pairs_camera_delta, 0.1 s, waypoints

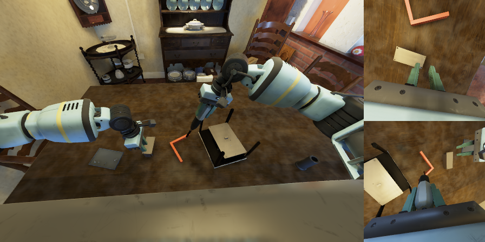R 86 -30 506, -34 62 71, -94 -18 -30, 33. L -177 119 570, 14 63 76, 7 76 -64, 24. Base. Camera 632, 0 -64 -77

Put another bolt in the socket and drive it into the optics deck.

R: position x=+37 y=-36 z=+16 rotation rx=+0.7 ry=+7.0 rz=-6.0 grip=-10 | L: position x=-8 y=-9 z=-11 rotation rx=-0.7 ry=-5.8 rz=+5.5 | base forward=+0 left=+0 turn_left=+0.0
